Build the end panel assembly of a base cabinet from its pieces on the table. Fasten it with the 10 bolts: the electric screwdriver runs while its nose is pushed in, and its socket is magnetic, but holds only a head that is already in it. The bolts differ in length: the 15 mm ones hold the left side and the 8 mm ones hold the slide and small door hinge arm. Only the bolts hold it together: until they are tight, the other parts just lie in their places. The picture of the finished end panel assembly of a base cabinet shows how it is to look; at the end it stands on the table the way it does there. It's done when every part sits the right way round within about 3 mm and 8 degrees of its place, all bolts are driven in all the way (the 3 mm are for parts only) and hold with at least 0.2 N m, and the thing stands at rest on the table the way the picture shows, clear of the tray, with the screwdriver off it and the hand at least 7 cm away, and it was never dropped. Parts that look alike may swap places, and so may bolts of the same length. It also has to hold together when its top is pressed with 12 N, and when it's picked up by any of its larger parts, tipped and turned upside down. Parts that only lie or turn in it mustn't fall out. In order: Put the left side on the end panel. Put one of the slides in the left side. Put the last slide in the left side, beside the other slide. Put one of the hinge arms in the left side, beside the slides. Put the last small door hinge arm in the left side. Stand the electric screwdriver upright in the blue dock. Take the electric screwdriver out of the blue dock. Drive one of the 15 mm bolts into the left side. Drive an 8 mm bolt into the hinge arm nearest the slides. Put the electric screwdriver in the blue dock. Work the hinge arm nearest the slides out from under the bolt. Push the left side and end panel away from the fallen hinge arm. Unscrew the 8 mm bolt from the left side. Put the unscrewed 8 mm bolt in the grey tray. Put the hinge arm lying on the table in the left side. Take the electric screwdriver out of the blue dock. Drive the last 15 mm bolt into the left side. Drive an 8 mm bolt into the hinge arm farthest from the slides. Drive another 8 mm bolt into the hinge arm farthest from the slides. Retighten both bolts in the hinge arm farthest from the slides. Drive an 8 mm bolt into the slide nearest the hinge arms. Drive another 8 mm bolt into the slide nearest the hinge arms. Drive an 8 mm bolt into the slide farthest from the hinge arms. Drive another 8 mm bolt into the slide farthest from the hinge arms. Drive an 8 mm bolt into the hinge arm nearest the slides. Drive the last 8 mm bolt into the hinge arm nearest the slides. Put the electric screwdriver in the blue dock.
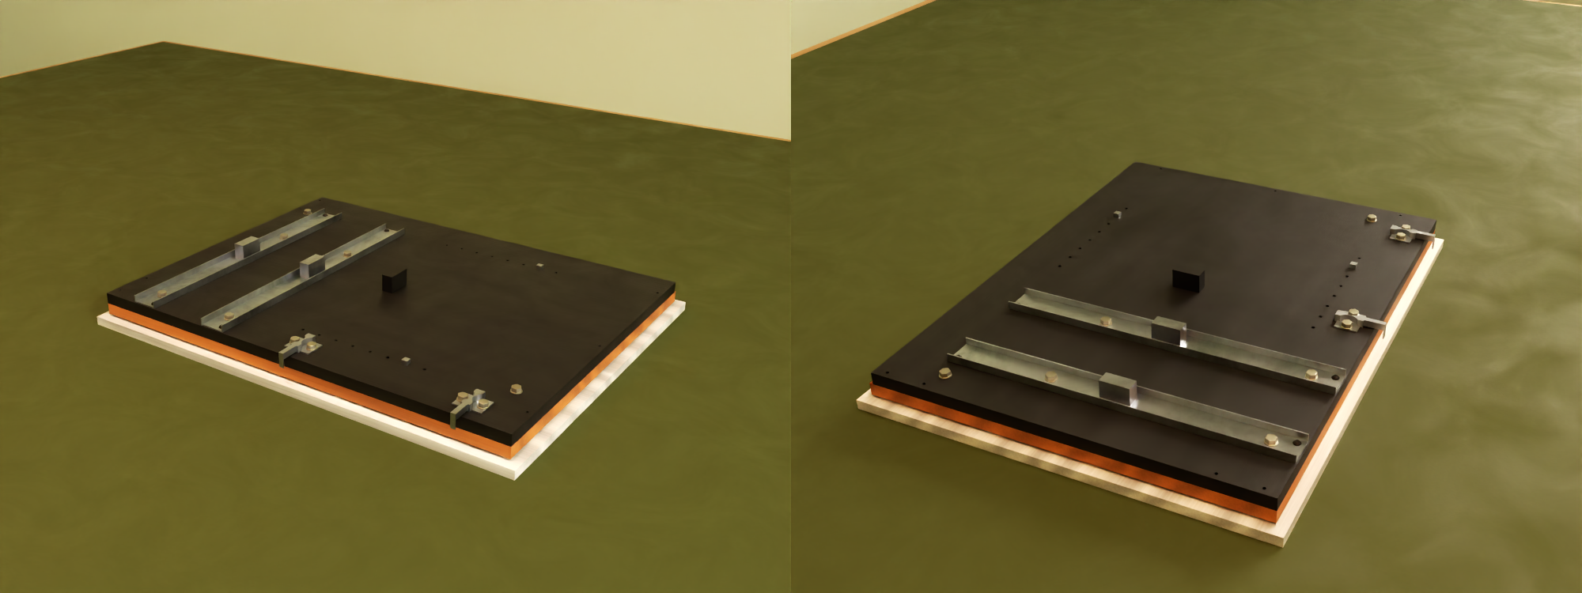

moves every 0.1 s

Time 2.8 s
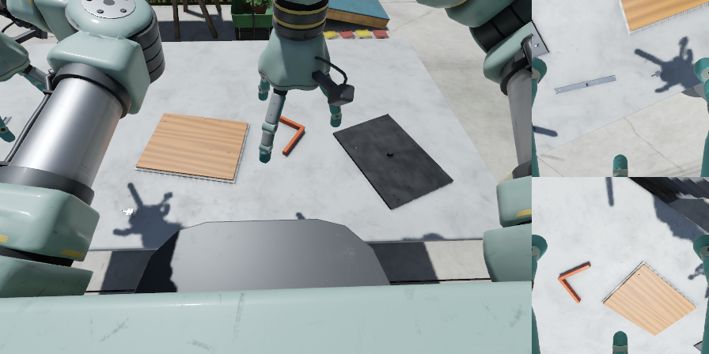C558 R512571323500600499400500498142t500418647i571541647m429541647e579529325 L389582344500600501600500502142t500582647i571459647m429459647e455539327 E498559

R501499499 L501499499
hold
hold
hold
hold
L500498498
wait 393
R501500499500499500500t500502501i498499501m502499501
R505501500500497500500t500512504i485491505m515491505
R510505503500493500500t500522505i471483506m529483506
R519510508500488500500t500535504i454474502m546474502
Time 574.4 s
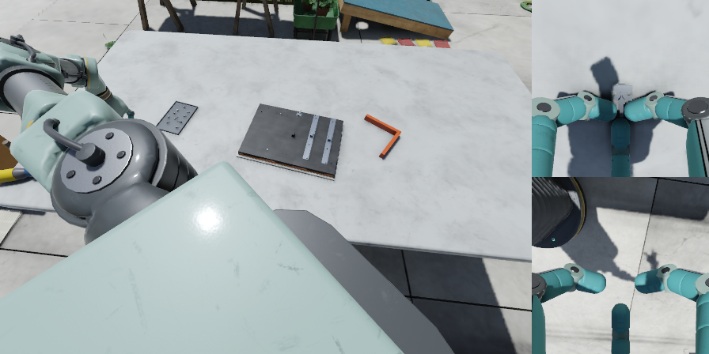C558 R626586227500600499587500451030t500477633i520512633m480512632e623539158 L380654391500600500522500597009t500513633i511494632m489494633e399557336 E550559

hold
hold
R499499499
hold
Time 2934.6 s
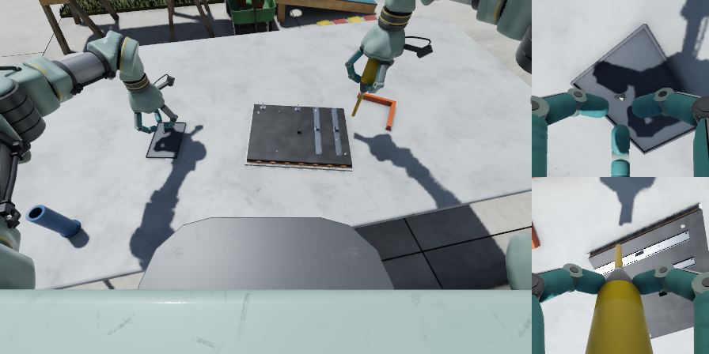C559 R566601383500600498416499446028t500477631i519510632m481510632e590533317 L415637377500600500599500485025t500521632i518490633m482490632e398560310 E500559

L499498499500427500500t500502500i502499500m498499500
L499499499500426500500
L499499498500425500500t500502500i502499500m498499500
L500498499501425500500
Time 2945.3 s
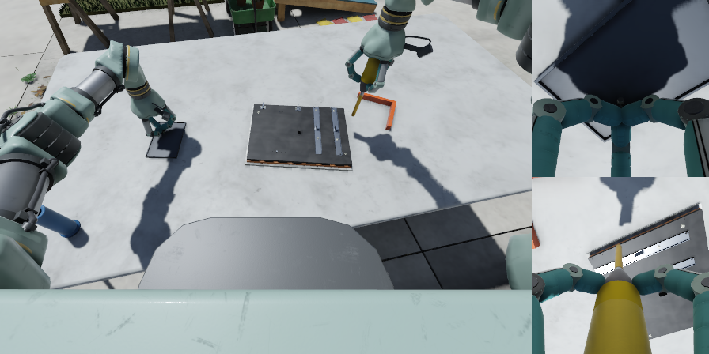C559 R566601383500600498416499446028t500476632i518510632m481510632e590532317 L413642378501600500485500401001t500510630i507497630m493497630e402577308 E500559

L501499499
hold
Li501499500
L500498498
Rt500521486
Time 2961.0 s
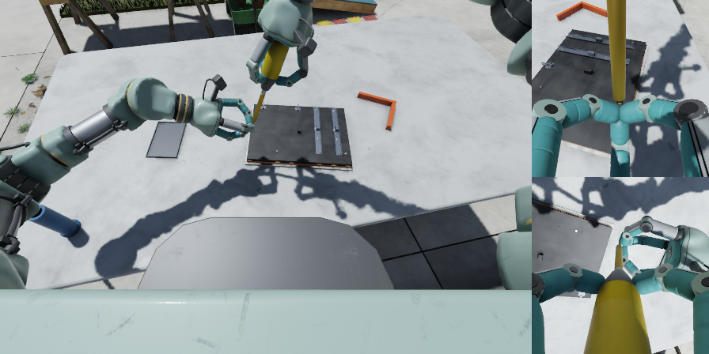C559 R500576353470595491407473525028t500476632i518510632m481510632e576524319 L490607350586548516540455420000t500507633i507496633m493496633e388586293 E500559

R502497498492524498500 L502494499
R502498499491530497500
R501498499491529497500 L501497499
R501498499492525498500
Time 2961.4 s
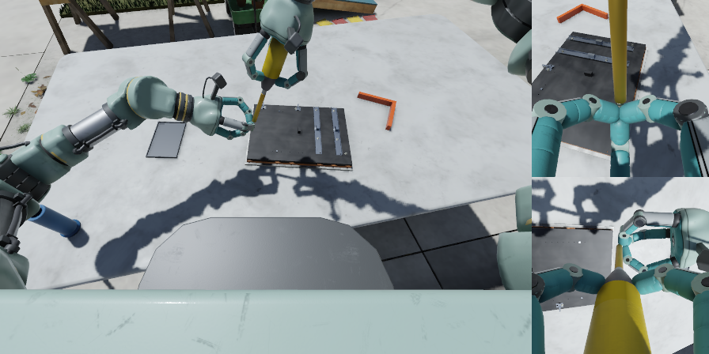C559 R500576353470595491415478549028t500476632i518510632m481510632e577524319 L490606350587547516539454420000t500507633i507495633m493496633e388586293 E500559

R501498498493522498500 Li495504496
R501498498494521498500
R500498498494520498500e498508503
R500498498495517498500e498528508
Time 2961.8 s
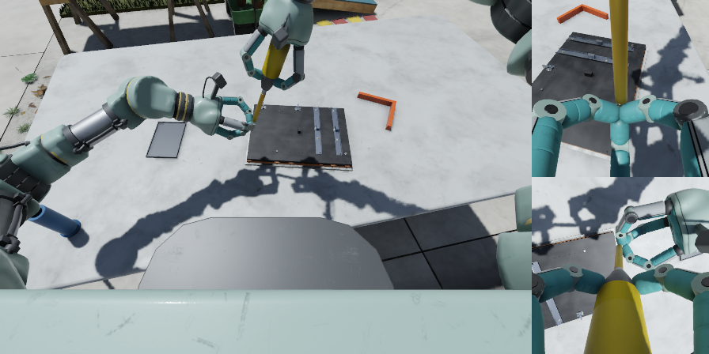C559 R500576352470595491430485570028t500476632i518510632m481510632e577524319 L490606350587547516539454420000t500507633i507495633m493496633e388586293 E500559

R501498498498507499500e498533509 L502498499
R502499499502493501500 Le504503502
R502499499509472503500
R501499498515454504500 L501498499
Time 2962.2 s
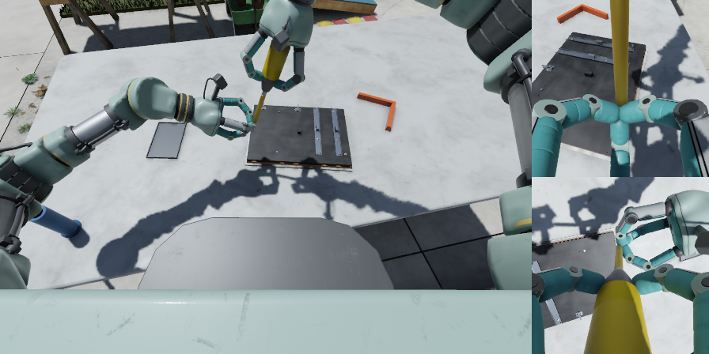C559 R500577352470595491424482563028t500476632i518510632m481510632e577532321 L491606350587547516539454420000t500507633i507495633m493496633e388587293 E500559

R500498498519441505500
R500497497521434506500
R500498498521432506500
R501498498520436506500
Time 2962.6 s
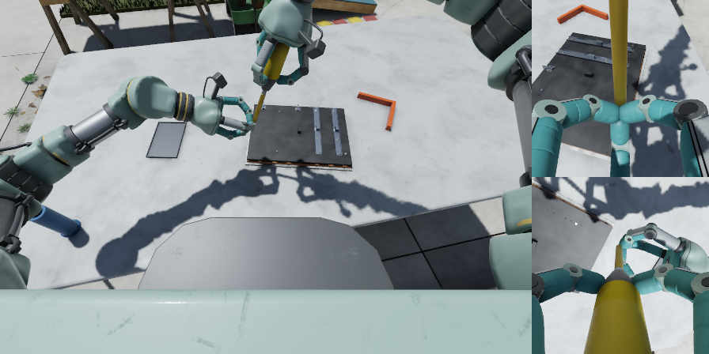C559 R500576353470595491405470498028t500476632i518510632m481510632e577531321 L491606350587547516539454420000t500507633i507495633m493496633e388587293 E500559

R501498498515451504500
R500498498509471503500
R500498499501496500500
R500498499495516499500 L501498499
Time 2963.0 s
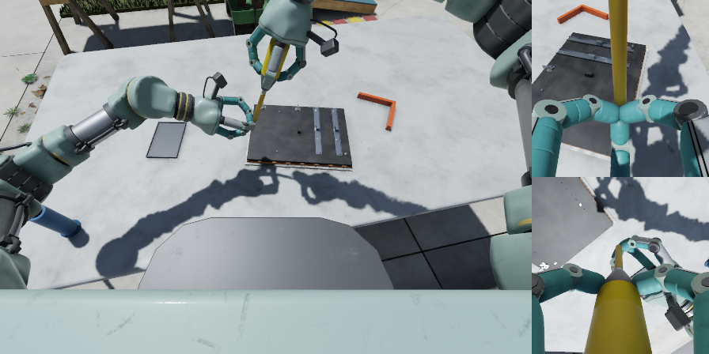C559 R500576352470595491411469466028t500476632i518510632m481510632e577530321 L491606350587547516539454420000t500507633i507495633m493496633e388587293 E500559

R501498499491529497500 L501497499
R501498499489535497500
R501499499489537497500
R501499499489537497500
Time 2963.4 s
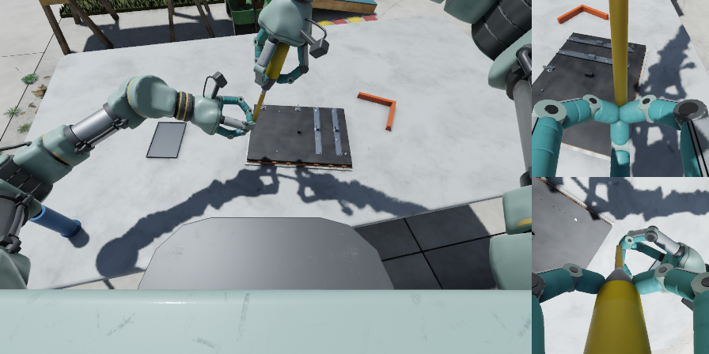C559 R500576353470595491405470498028t500476632i518510632m481510632e577530321 L491605350587547516539454420000t500507633i507495633m493496633e388587293 E500559

R501499498489537497500 Li495505496
R501499498489536497500
R501499498490531497500
R501498499492525497500
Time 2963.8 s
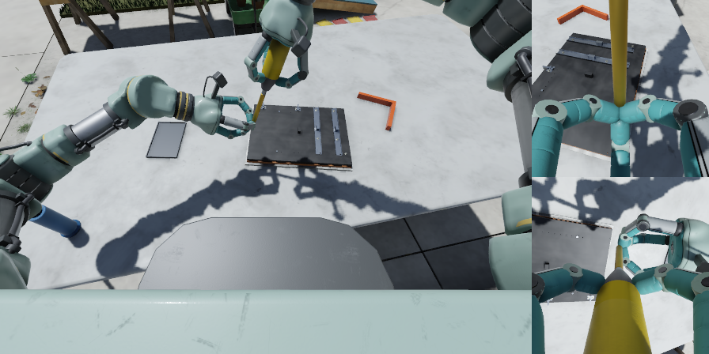C559 R500576352470595491412476540028t500476632i518510632m481510632e577531321 L491605350587547516539454420000t500507633i506495633m493496633e388587293 E500559

R501498499495516498500t499521484
Rm524482477 L501498499i495505495
hold
hold
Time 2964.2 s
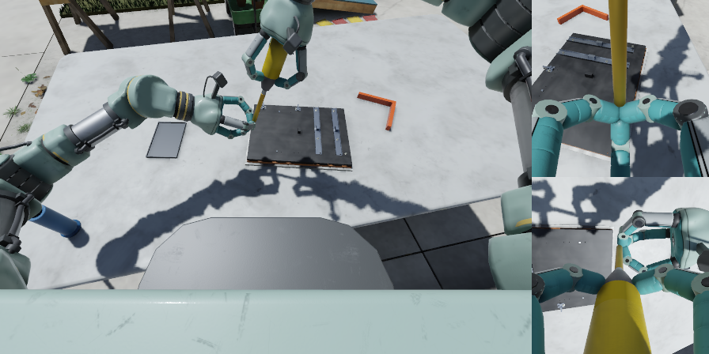C559 R500576353470595491416478550028t500476631i518510632m481510632e577531321 L491605350587547516539454420000t500507633i506495633m493496633e388587293 E500559

Rt499521485
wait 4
L500499498i495506495
L500501498t500497498i496505496
L499504498i497505496m505503497
L499506498m504502497
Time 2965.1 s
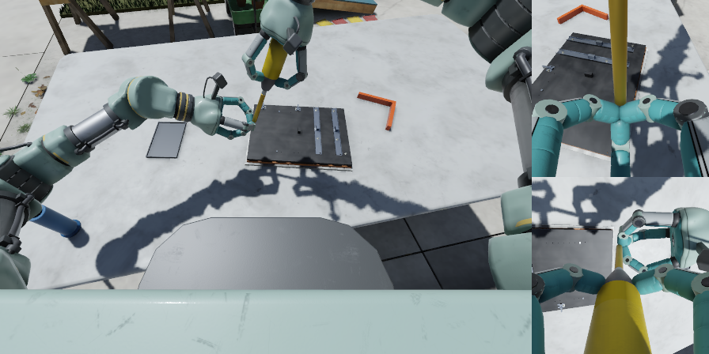C559 R500576353470595491416478550028t500476631i518510632m481510632e577532321 L491606350587547516539454420000t500507633i507496633m493496633e388587293 E500559

L497509498t500498499i497504497
L497511498
L496511498i497503497m504502498
L497510497
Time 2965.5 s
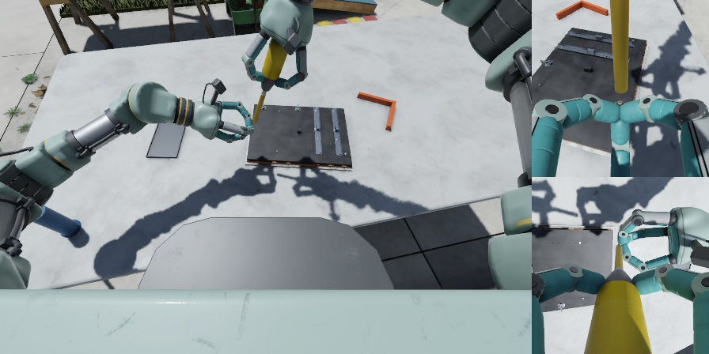C559 R500576353470595491416478550028t500476631i518510632m481510632e577532321 L489610350587547516539454420000t500507633i507496633m493496633e388588292 E500559

L498507498m503502498
L500503498
hold
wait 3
Li498503498
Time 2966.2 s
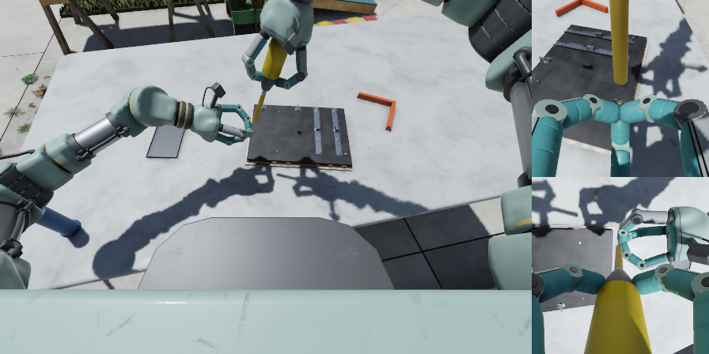C559 R500576353470595491416478550028t500476631i518510632m481510632e577532321 L489611349587547516539454420000t500507633i507496633m493496633e388589291 E500559

hold
hold
hold
hold
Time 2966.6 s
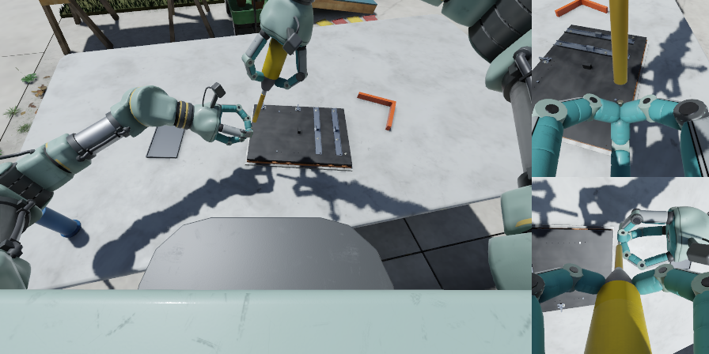C559 R500576353470595491416478550028t500476631i518510632m481510632e577532321 L489611349587547516539454420000t500508633i507496633m493496633e388589291 E500559

Li497502497
hold
hold
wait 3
Lt500496497i495504495m506503496
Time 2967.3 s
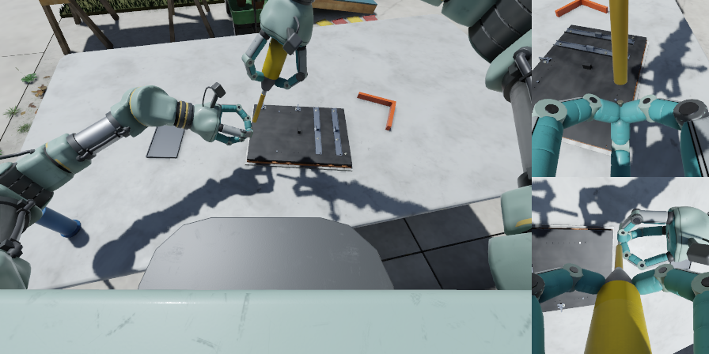C559 R500576353470595491416478550028t500476631i518510632m481510632e577532321 L489611349587547516539454420000t500507633i507496633m493496633e388589291 E500559

Li494504495
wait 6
Lt500496498
hold
hold
Li494505495
hold
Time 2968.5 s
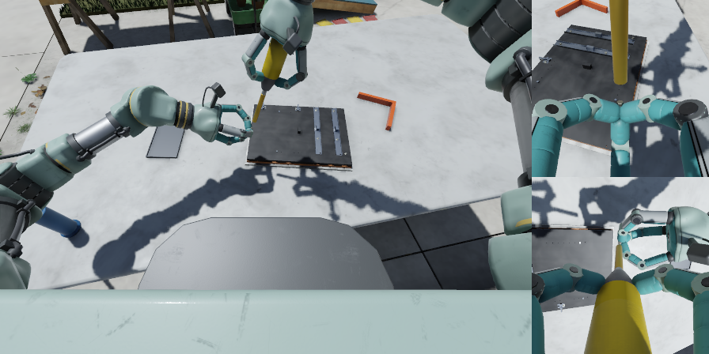C559 R500576353470595491416478550028t500476631i518510632m481510632e577532321 L489611349587547516539454420000t500507633i507496633m493496633e388589291 E500559

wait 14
Li494505494
hold
hold
hold
hold
hold
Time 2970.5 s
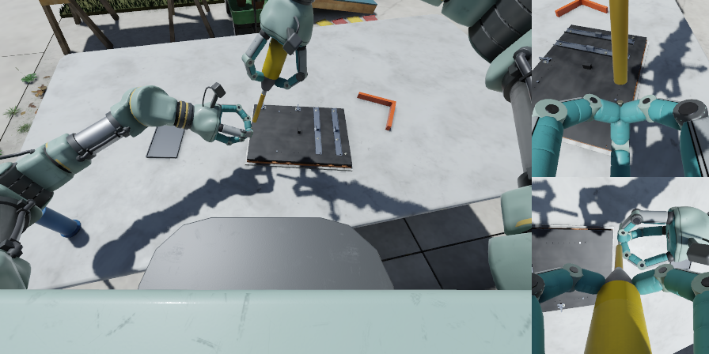C559 R500576353470595491416478550028t500476631i518510632m481510632e577532321 L489611349587547516539454420000t500507633i507496633m493496633e388589291 E500559

hold
hold
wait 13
Li495505495
hold
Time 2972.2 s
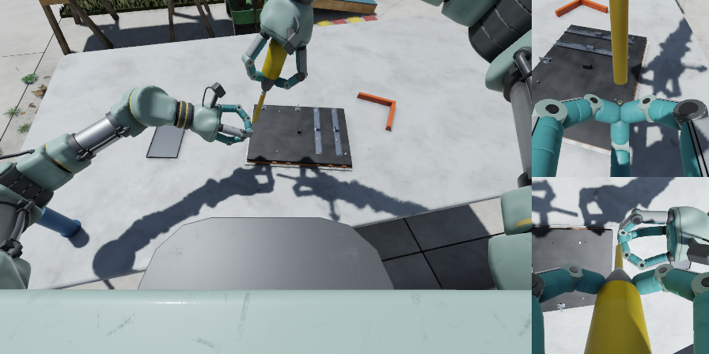C559 R500576353470595491416478550028t500476631i518510632m481510632e577532321 L489611349587547516539454420000t500507633i507496633m493496633e388589291 E500559

hold
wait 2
R501498498500498500500 L501497499500500499500
R501497498501497500500t499521484 L502495499501500498500
R500497498502494501500 L503492499501500496500
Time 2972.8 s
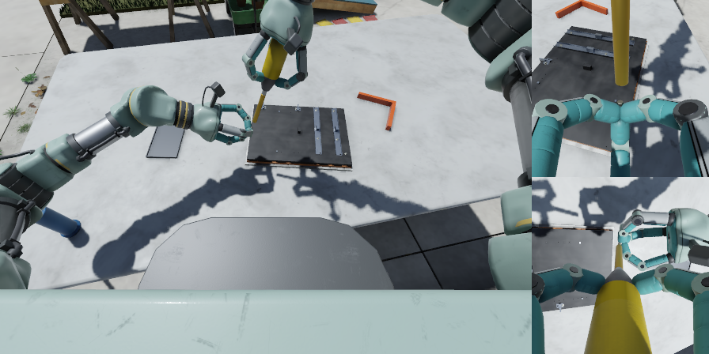C559 R500576352470595491415478548028t500476631i518510632m481510632e577532321 L489611350587546516539454420000t500507633i507496633m493496633e388589291 E500559

R500497499502493501500 L504490499502500495500
R500498499503491501500 L505488499501500494500
R501498499503491501500m525482478 L505488499501500494500
R501498498503490501500 L504490499501500495500
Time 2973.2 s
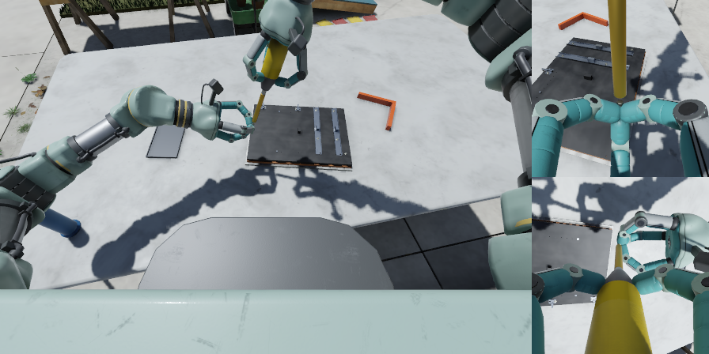C559 R500576353470595491412476541028t500476631i518510632m481510632e576531321 L490608350590541516536453420000t500507633i507496633m493496633e388591290 E500559

R501498498502494500500 L503491499
R501498498498506499500m525482477 L502493499
R501498498495518498500 L502494499
R501498498493524498500
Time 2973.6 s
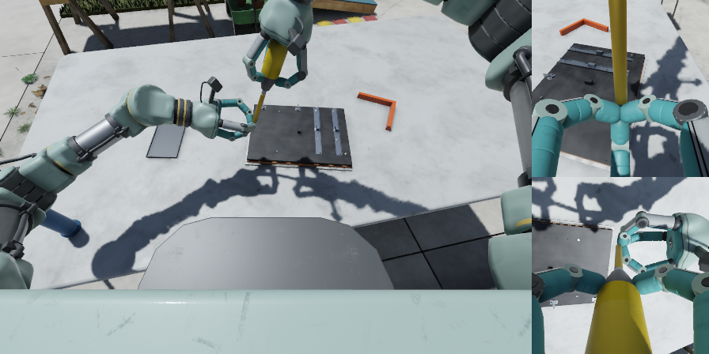C559 R500576352470595491414478546028t500476631i518510632m481510632e576531321 L491606350591539517535453419000t500507633i507496633m493496633e388591290 E500559

R501498498493524498500
R501499498494522499500
R501499498494520499500
R501499498494519499500
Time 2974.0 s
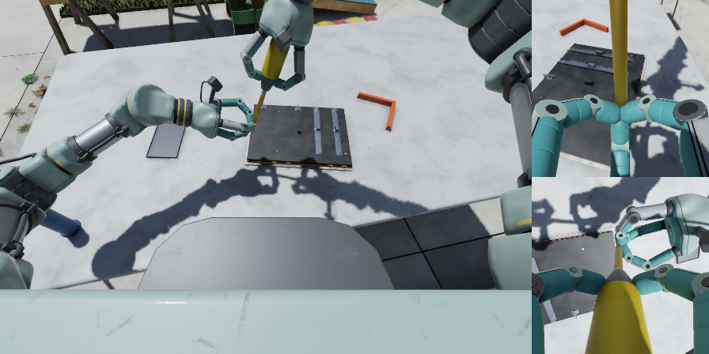C559 R500576352470595492427483566028t500477631i518510632m481510632e577532321 L491606350591539517535453419000t500507633i506496633m493496633e388591290 E500559

R501499498494519498500e495515504
R501499498495517498500e492533507
R501499499497510499500e491536507
R501499499501497500500
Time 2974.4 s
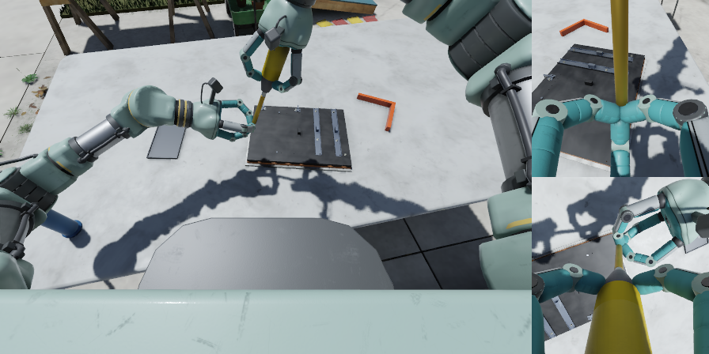C559 R502578358470595492438487578028t500477631i518510632m481510632e578541327 L493608355591539516534453419000t500507633i506496633m493496633e390593296 E500559

R501499499508475502500
R500498498514455504500 L502498498
R499498498518440505500
R500498498520434505500
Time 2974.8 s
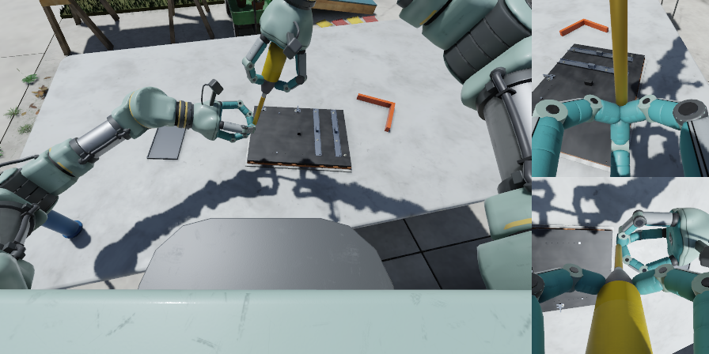C559 R502579358470595491412476542028t500477631i518510632m481510632e578543328 L493609355591539516534453419000t500507633i506496633m493496633e390593296 E500559

R500498498521432505500 L502497499
R500498498520436505500
R501498498515450504500 L501497499
hold
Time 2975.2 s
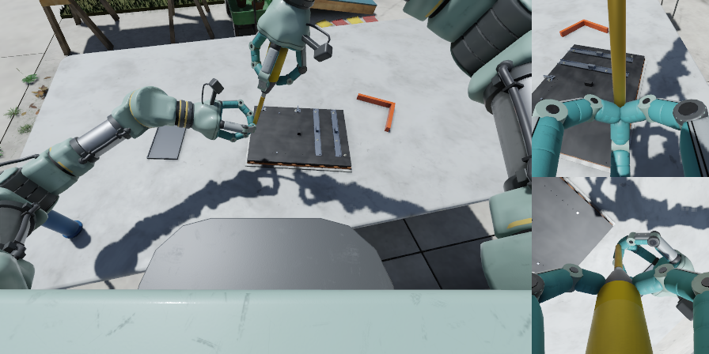C559 R502579358471595491407470478028t500477631i518510632m481510632e578539327 L494608355591539516534453419000t500507633i506496633m493496633e391593296 E500559

R501498499501496500500
R501498499495516499500
R501498499491530498500e496509501 Li496505496
R501498499489535497500 Lt500496497
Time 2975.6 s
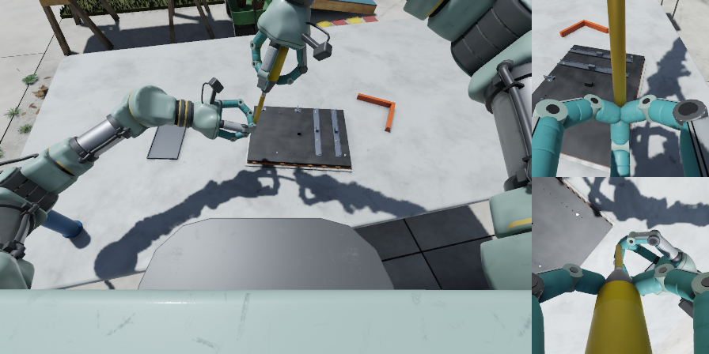C559 R502578358470595491405470491028t500477631i518510632m481510632e578539327 L494608355591539516534453419000t500507633i506497633m493496633e391593297 E500558

R501499499489537497500t499520485 L501498499
R501498500489538497500 L501497500
R501498499489538497500
R501499498489536497500t499521484m525482476
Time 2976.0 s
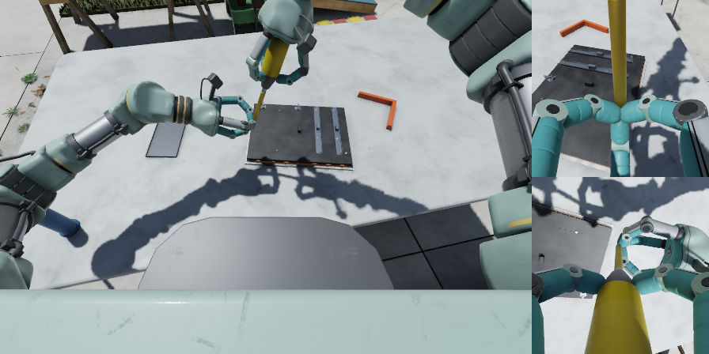C559 R500575353470595491409474531028t500476631i518510632m481510632e575538322 L491604350591539517535453419000t500507633i506497633m493496633e388590291 E500559

R501499498491531497500
R501499498493524498500t499521485
R501499498495515499500m525482477
Li495502497
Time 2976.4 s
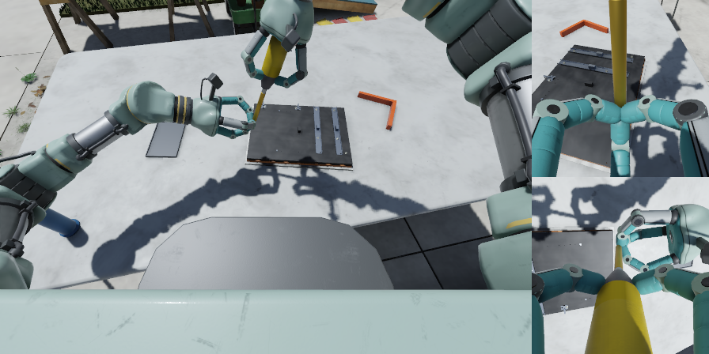C559 R500575352470595491419479555028t500476631i518510632m481510632e575539323 L491604350591539517535453419000t500507633i506497632m493496633e389591291 E500559

Rt499521485
Rt499521485
Rt499521485
Rt499521485
Rt499521485
Rt499521485
Rt499521485
Rt499521485 L500499499
Rt499521485 L499501498i496502497
Rt499521485 L498504498t500497498i497502498m505503497
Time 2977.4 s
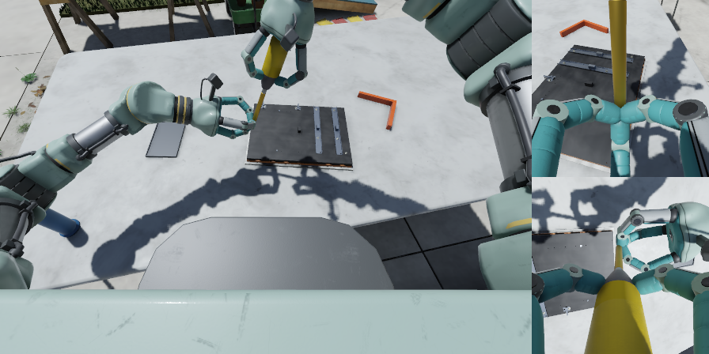C559 R500575352470595491420480556028t500476631i518510632m481510632e575540323 L491604350591539517535453419000t500507633i506497632m493496633e388591291 E500559

Rt499521485 L498507498m504502497
L498510498i497501498
L497512498t500497498i497501498
Rt499521485 L497511497
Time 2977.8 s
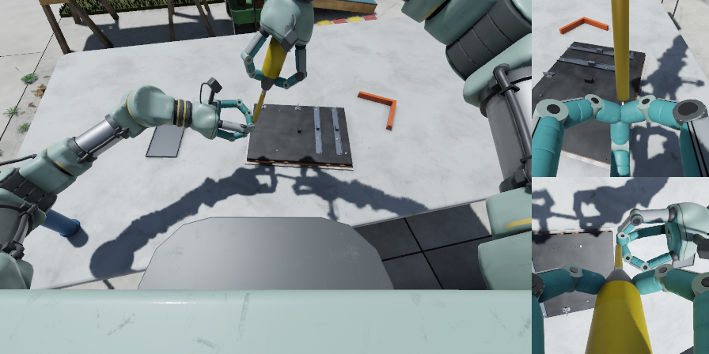C559 R500575352470595491420480556028t500476631i518510632m481510632e575540323 L490607350591539517535453419000t500507633i506497633m493496633e388592290 E500559

R501497499t499521485 L498510497t500498499m503502498
Rt499521485 Li498501499
Rt499521485
Rt499521485
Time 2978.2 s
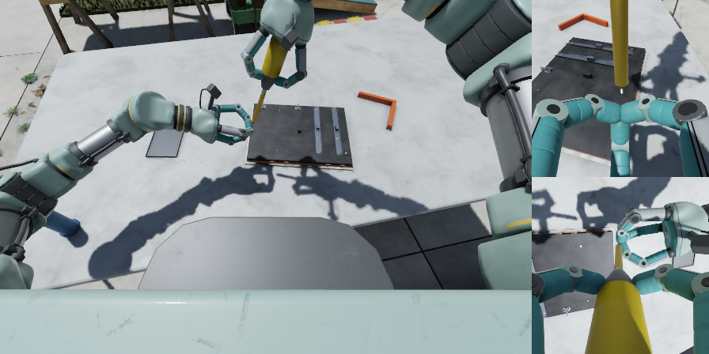C559 R500575352470595491420480556028t500476631i518510632m481510632e575540323 L490610349591539517535453419000t500507633i506497633m493496633e388593288 E500559

Rt499521485
Rt499521485
Rt499521485
Rt499521485
Rt499521485
Rt499521485
Rt499521485
Rt499521485
Rt499521485
Rt499521485
Rt499521485
Rt499521485
Rt499521485
Rt499521485
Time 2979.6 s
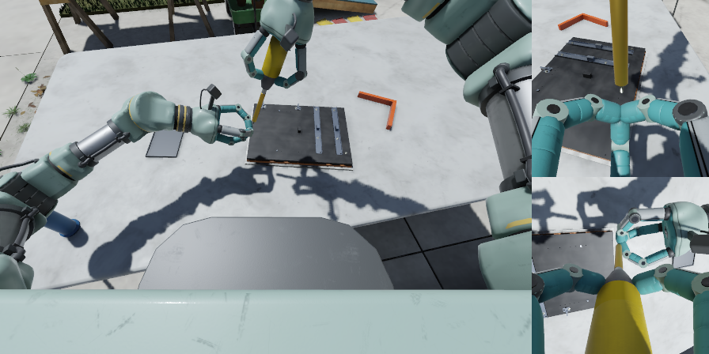C559 R500575352470595491420480556028t500476631i518510632m481510632e575540323 L490610349591539517535453419000t500507633i506497633m493496633e388593288 E500559

Rt499521485
Rt499521485
Rt499521485
Rt499521485m525482476
Rt499521485
Rt499521485
Rt499521485i479489484
Rt499521485
Rt499521485m525482477
Rt499521485
Rt499521485
Rt499521485
Rt499521485
Rt499521485
Rt499521485
Rt499521485
Rt499521485
Rt499521485
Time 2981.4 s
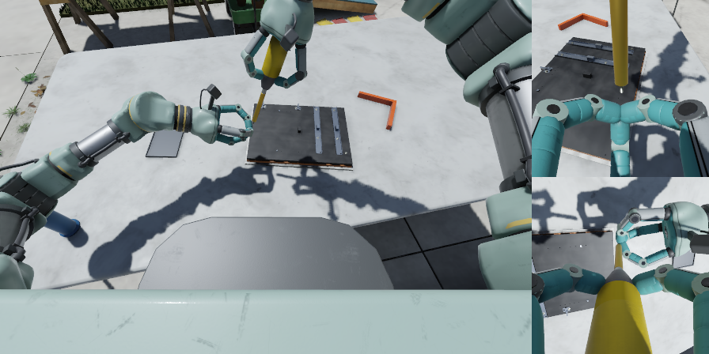C559 R500575352470595491420480556028t500477631i518510632m481510632e575540323 L490610349591539517535453419000t500507633i506497633m493496633e388593288 E500559

Rt499521485m525483477
Rt499521485
Rt499521485
Ri479488484
hold
Rm525482476
hold
Rt499521485
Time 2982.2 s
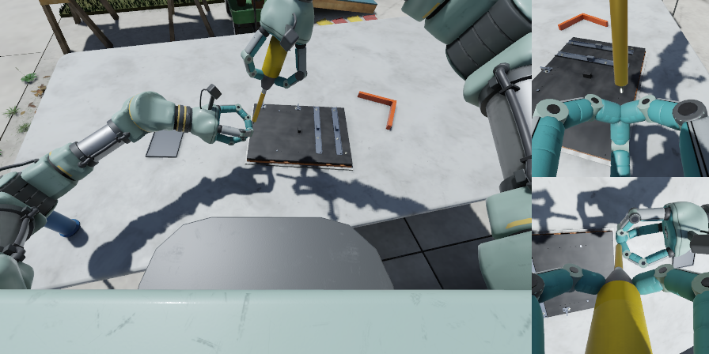C559 R500575352470595491420480556028t500476631i518510632m481510632e575540323 L490610349591539517535453419000t500507633i506497633m493496633e388593288 E500559

Rt499521485
Rt499521485
Rt499521485
Rt499521485
Rt499521485
Rt499521485
Rt499521485
Rt499521485
Rt499521485
Rt499521485
Rt499521485 B501500503
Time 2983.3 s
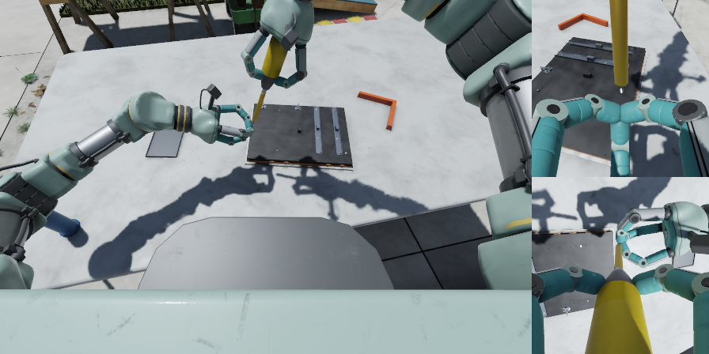C559 R500575352470595491420480556028t500476631i518510632m481510632e575540323 L490610349591539517535453419000t500507633i506497633m493496633e388593288 E500559

Rt499521485 B503498516
Rt499521485 B505497533
Rt499521485 B507496545
Rt499521485 B507496544
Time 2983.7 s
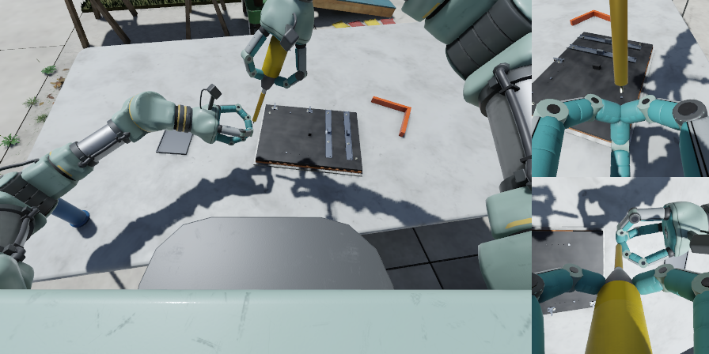C559 R498575353470595490419480555028t500476631i518510632m481510632e573540325 L488610350590539518536453420000t500507633i506497633m493496633e387593287 E500559

Rt499521485 B505497530
Rt499521485 B503498517
Rt499521485 B503498519
Rt499521485 B505496534
